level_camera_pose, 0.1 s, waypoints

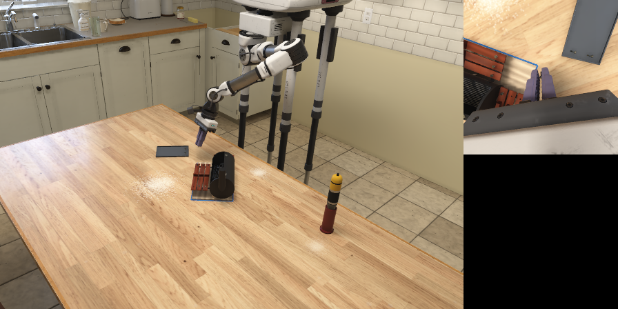R -113 801 1486, -30 94 -18, -52 0 85, 6. Base. Camera 891, 2 50 87, 100 -4 0
R472700622470594482448500585006 B500500500

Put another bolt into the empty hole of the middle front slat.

R475700620474596489462501592004
